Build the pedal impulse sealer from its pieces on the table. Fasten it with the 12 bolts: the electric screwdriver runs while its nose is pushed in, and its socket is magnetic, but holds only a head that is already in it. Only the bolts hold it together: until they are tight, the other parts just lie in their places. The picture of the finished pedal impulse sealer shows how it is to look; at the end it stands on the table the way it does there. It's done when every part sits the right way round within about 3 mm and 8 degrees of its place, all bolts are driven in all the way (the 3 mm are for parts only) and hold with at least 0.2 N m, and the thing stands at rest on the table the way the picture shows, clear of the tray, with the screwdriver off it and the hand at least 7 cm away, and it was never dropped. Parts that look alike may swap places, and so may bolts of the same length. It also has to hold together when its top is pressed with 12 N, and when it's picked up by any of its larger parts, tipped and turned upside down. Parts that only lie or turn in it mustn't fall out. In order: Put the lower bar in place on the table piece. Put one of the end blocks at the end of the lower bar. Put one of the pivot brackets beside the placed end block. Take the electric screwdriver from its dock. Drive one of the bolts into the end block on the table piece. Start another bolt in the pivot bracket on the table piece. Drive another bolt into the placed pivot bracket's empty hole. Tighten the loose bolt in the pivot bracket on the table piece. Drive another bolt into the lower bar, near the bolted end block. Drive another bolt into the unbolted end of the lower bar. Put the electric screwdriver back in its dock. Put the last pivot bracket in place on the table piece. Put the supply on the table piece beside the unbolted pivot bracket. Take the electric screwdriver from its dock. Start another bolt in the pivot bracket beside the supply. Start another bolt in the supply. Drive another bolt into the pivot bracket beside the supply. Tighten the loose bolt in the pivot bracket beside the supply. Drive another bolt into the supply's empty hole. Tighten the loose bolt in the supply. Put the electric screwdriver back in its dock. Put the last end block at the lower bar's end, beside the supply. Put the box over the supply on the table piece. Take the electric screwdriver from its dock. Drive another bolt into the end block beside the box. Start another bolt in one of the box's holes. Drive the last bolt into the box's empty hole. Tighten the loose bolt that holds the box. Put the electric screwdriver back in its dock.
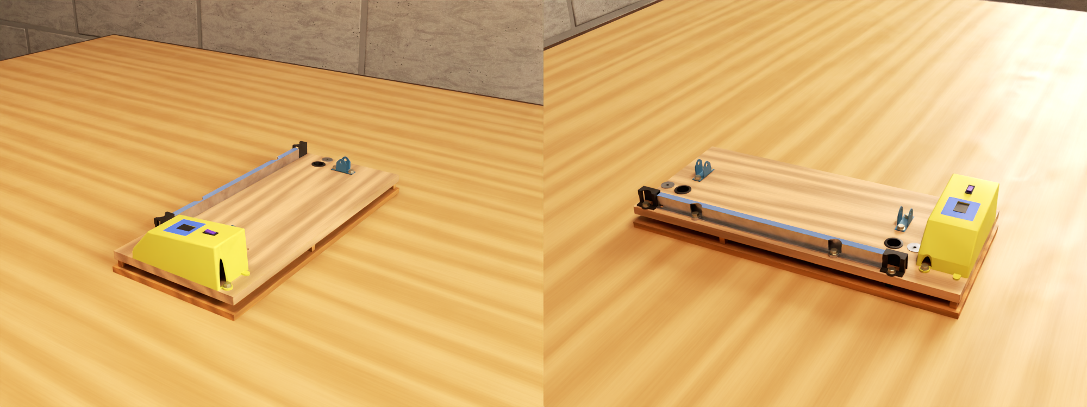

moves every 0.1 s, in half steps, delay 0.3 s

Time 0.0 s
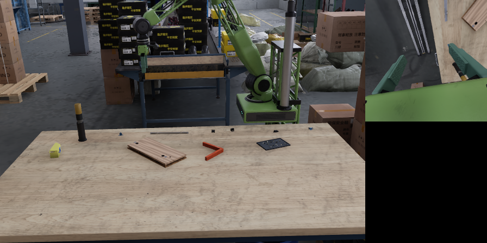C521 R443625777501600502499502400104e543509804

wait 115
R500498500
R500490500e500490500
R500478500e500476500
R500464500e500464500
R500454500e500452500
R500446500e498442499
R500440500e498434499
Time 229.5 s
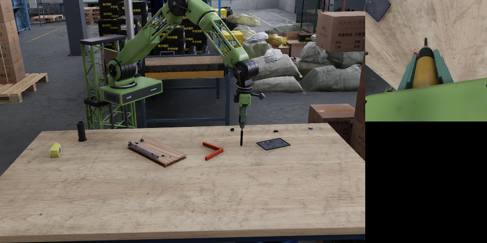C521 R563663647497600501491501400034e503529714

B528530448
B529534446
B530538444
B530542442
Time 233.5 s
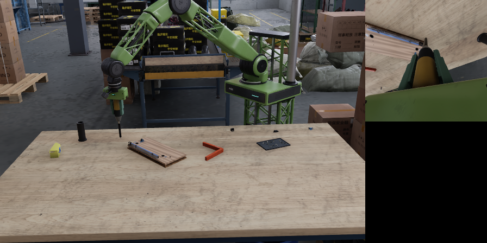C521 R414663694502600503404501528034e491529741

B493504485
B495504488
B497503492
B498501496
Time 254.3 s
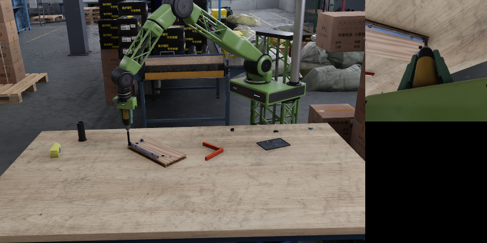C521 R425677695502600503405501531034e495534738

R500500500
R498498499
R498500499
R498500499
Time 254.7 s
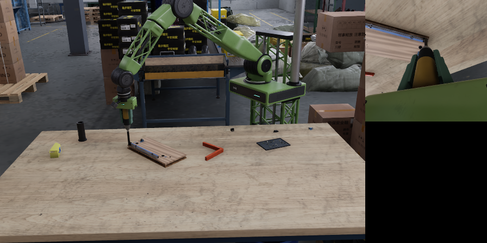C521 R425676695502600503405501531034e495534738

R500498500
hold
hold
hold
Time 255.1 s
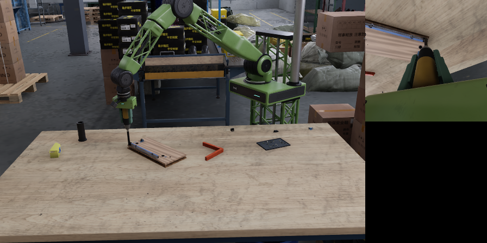C521 R425676695502600503405501531034e495534738

hold
hold
hold
hold
hold
R498498499499500502500
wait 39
R497496498500500500500
R495496497502500497500
R493498495506500495500
R491498492507500493500
R489498488511500491500
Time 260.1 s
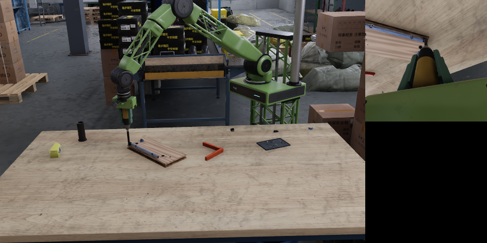C521 R424676695504600504405502531034e494535738

R488498489512500489500
R486500488510500490500
R487500491510500490500
R490500490510500490500
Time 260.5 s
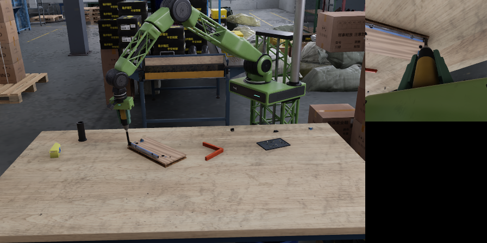C521 R422676693511599511405507531034e491542735

R491502492511500491500
R491498492508500491500
R491500492508500491500
R493500493508500491500
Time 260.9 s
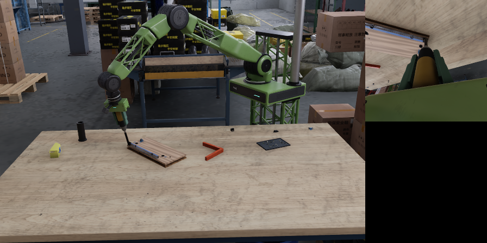C521 R420677691519597518406512532034e488550731

R491502492510500492500
R490502493508500491500
R492500494507500493500
R493498495507500493500
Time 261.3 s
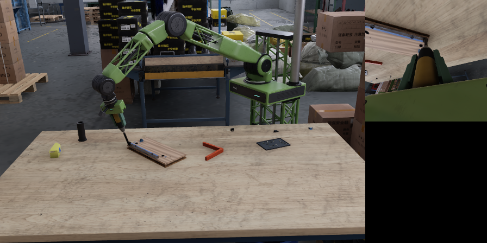C521 R418677689524594523407516533034e485558728

R495496494
R496496495504500498500
R497490498
R497488498499500502500
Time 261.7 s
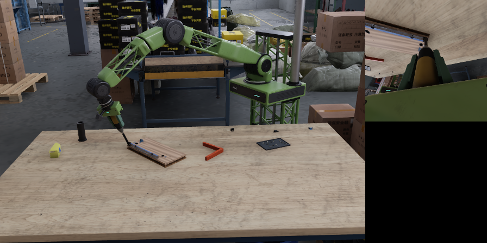C521 R416677688530591528408519534034e482565726

R500482500
R508472503497498501500
R525474505494496498500
R552482509488492499500
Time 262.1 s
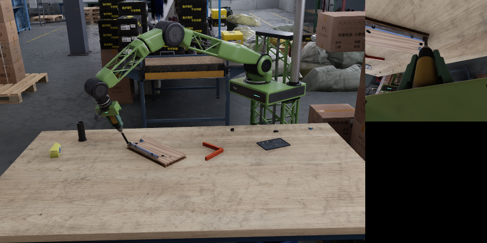C521 R416675687529591528408519534034e483565726

R570490511481486499500
R573496511478482497500
R568502510473480496500
R566502509472478495500
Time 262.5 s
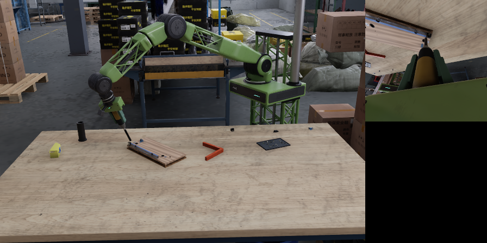C521 R426671689528593522406522526034e489550730

R568498510472478495500
R566502509472480498500
R568504510472480498500
R568502510472478495500
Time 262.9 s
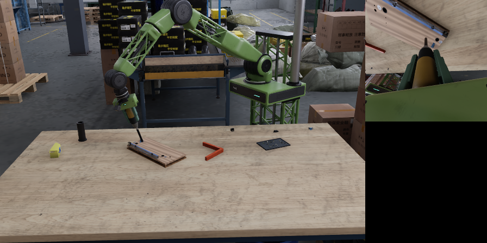C521 R439672691528595509404528508034e496535735

R568502510472478495500
R568502510473478496500
R571502510473478496500
R569502508472478495500
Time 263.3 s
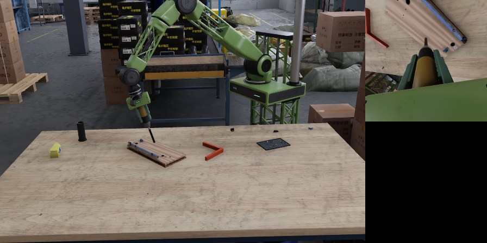C521 R456674693531595492406529483034e500526740

R568502510471478497500
R568500510471478497500
R568500510472478495500
R568502507472478495500
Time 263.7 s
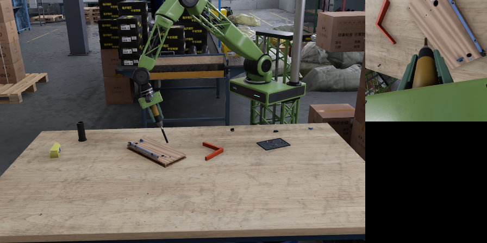C521 R470675695535591479410526464034e504520744

R568502507472478495500
R568502510472478495500
R565504511472478495500
R564504510473480496500
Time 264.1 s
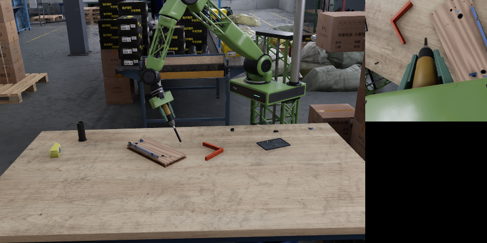C521 R487675697542584465420517443034e504518746

R564504510478482497500
R561502510482486498500
R552502509488490497500
R540500505492494497500
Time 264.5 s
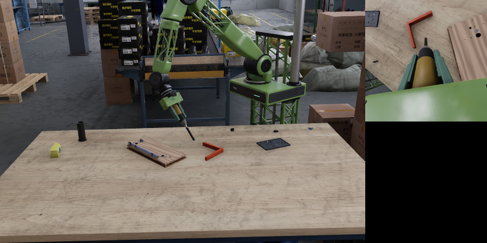C521 R502676699550575457430506429034e503519747

R525500502494496498500
R511498502
hold
hold
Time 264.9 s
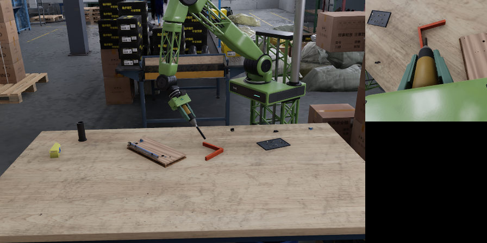C521 R511677700553571454433502426034e503519746

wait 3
B498501500
B492505499
B483510497
B474516495
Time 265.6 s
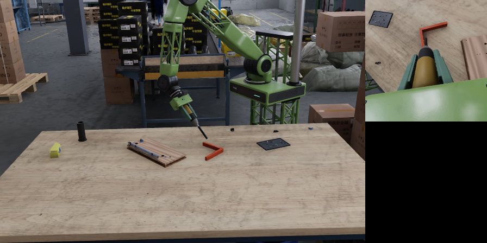C521 R511677700554571454434502425034e503519746

R502498501 B467521494
B460524493
B455527492
B450529491
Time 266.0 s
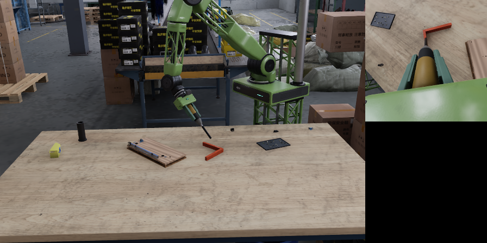C521 R520677701553571454433502426034e514519747

B446531491
B443533490
B442533490
B442532490
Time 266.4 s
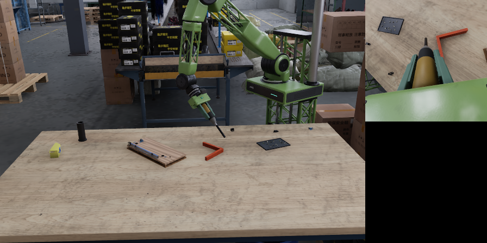C521 R541677704552571452431502428034e538519750

B442531490
B444530491
B448527491
B454524492
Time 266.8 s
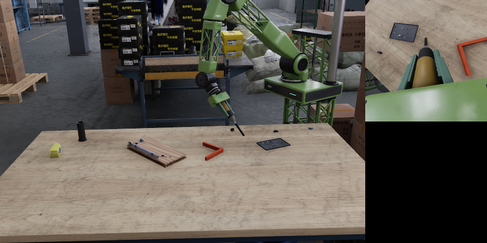C521 R570677708550571450429502430034e565519754

B460521493
B466517494
B473513496
B481508497
